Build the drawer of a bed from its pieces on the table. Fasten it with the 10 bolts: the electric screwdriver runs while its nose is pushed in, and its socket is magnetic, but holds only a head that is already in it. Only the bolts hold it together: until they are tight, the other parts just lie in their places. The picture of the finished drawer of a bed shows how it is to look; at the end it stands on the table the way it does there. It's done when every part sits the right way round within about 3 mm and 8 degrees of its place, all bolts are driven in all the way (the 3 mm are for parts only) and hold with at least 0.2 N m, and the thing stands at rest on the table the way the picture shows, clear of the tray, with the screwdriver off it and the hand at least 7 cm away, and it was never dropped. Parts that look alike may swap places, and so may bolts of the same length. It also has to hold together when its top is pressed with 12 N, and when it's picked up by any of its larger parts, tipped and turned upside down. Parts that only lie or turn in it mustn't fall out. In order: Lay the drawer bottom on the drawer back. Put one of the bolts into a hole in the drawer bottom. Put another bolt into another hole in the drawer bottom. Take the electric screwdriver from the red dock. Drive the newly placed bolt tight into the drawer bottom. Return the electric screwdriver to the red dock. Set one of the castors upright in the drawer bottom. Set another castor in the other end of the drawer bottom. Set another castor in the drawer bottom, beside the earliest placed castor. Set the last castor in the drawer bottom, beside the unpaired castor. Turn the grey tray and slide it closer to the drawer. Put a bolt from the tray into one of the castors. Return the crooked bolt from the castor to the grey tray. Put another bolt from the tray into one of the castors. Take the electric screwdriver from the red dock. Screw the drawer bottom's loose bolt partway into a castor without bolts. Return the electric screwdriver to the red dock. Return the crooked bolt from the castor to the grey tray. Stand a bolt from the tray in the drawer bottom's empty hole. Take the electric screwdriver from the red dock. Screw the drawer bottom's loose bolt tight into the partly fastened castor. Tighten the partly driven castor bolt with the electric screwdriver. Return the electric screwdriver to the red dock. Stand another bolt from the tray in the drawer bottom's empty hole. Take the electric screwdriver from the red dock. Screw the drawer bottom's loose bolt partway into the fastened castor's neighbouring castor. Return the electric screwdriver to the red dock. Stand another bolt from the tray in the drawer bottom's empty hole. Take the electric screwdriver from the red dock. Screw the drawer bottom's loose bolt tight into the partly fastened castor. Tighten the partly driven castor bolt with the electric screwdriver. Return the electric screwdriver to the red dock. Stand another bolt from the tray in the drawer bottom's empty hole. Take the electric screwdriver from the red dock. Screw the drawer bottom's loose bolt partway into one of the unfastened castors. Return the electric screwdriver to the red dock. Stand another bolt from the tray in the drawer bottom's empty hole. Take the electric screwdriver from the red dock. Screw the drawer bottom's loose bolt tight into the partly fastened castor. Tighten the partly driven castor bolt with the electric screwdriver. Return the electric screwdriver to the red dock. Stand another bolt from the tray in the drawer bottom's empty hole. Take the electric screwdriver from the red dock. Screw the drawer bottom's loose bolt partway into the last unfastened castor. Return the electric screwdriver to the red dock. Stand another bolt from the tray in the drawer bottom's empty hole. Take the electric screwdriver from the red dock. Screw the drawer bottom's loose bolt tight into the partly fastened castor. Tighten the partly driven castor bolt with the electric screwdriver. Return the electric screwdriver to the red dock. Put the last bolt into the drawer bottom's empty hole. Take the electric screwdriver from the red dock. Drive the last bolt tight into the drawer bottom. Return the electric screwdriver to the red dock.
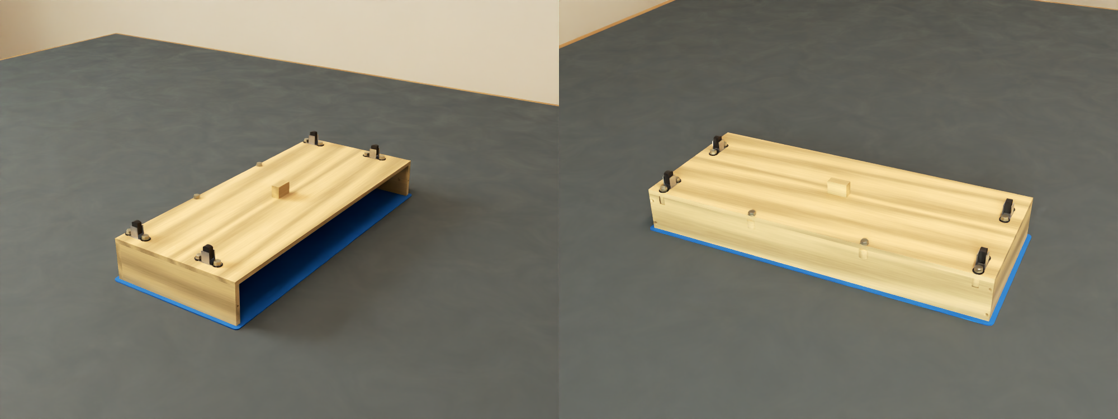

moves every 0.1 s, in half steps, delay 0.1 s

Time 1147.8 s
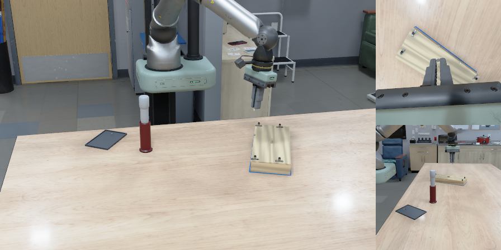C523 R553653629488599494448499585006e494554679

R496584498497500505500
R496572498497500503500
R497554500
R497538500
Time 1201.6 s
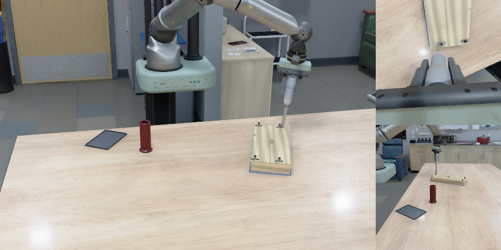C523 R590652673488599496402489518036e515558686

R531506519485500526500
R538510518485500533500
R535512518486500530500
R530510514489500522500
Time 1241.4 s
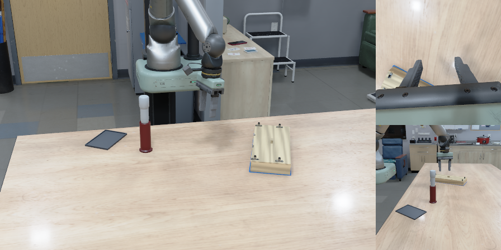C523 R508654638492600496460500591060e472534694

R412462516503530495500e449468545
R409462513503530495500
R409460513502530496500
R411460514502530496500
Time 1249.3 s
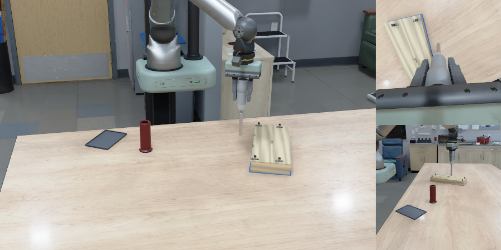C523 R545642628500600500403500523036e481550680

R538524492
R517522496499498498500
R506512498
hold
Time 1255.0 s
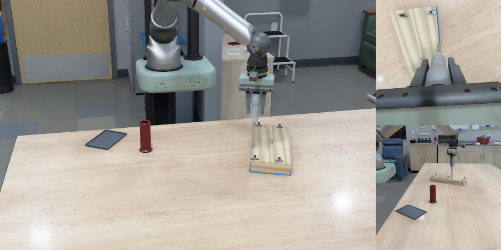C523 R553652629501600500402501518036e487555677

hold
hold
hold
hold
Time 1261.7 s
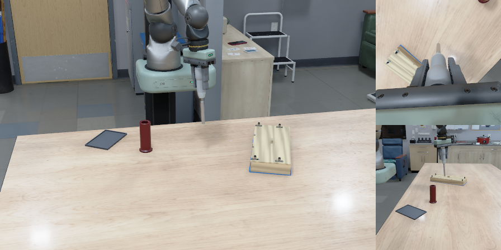C523 R504633640505600492439509579036e460525708

R438490512504534502500
R436490511505534503500
R438488510504534502500
R438488507504534502500
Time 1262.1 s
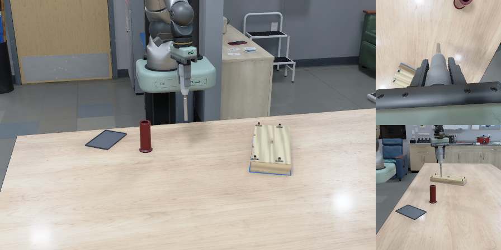C523 R491631642502600495462506592036e459522715

R437488508504534502500e488492520
R437488508504534502500
R435490507504532502500
R435494507504532502500
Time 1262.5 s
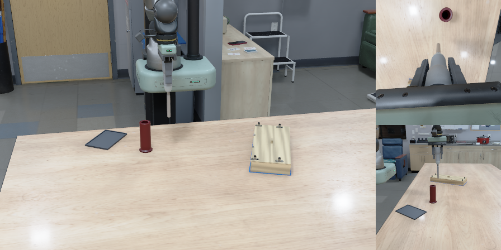C523 R476628643500600497487503599036e457521719

R432496509503532500500
R434498511503526500500
R439502511503518500500
R454508507501510502500
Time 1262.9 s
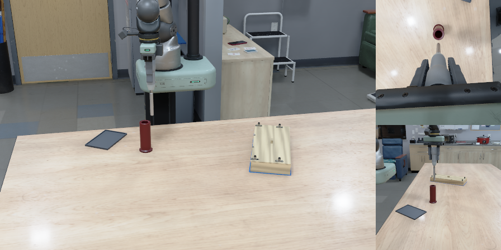C523 R462629645500600500507500600036e455520721

R473514504500504500500
R487512503
hold
hold
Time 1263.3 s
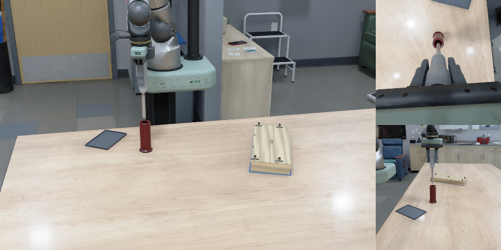C523 R458631646500600500509500600036e453520721

hold
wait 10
R500510500
R500530500
R502548499e481516474
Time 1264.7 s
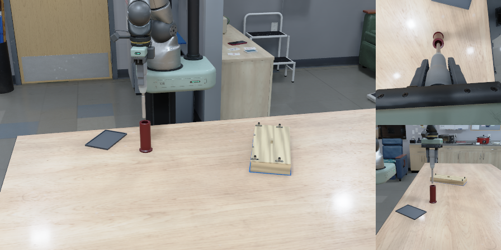C523 R458633646500600500509500600036e453521719

R502558499
R500560500
R500556500
R500550500
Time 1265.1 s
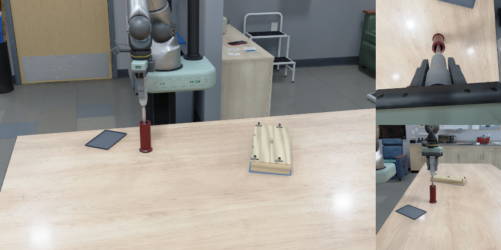C523 R458646646500600500509500600036e449526711

R501544502
R500538500
R502532499
R502526499
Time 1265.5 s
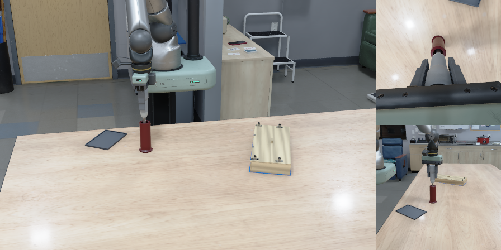C523 R458655646500600500509500600036e448530705

R500522500
R500516500
R501510502
R501506502e495504497
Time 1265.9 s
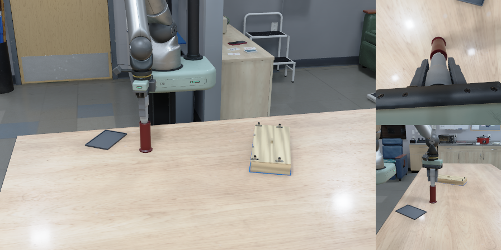C523 R459660646500600500509500600036e448532703

R500502500
hold
hold
hold
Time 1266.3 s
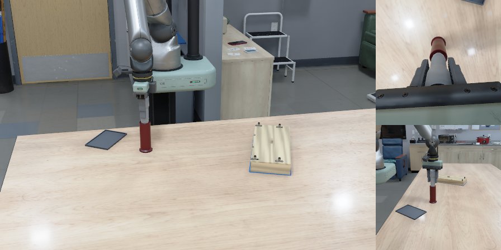C523 R459661646500600500509500600036e447532702

R500500500500500500525
hold
hold
hold
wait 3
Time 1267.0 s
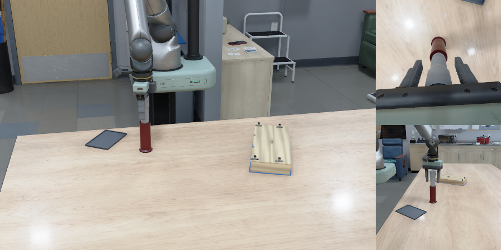C523 R459661646500600500509500600061e447532702

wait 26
R500494500
R500480500
R500464500
R500448500
R503438500
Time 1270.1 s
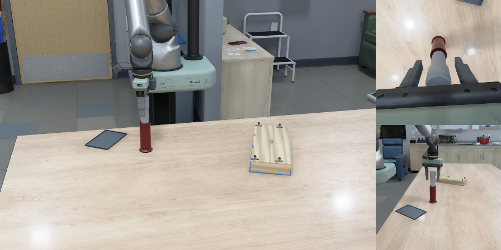C523 R459655646500600500509500600061e448528707

R503432500
R503434500e510476541
R498442501
R498452501
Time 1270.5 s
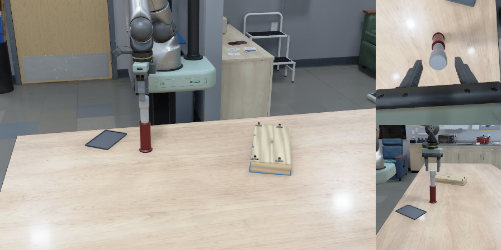C523 R459641646500600500509500600061e451523716

R499464498
R500478500
R500490500
hold
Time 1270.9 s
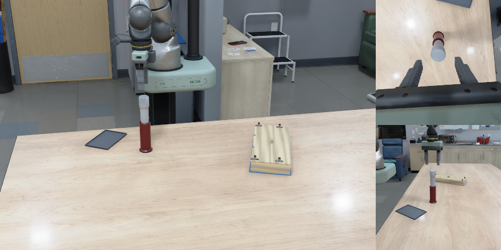C523 R459634646500600500509500600061e452521719

R500500500
hold
hold
hold
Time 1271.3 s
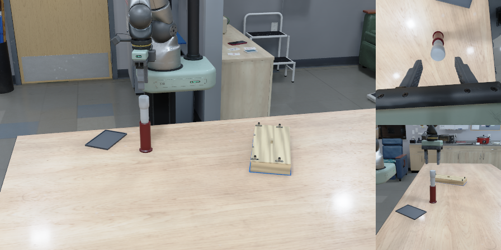C523 R459633646500600500509500600061e452521719

hold
hold
hold
hold
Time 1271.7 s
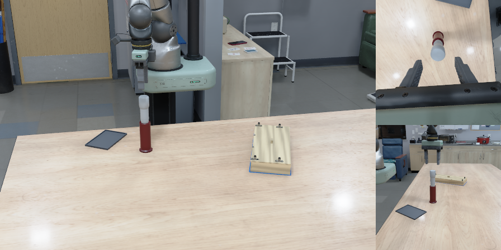C523 R459634646500600500509500600061e452521719

done
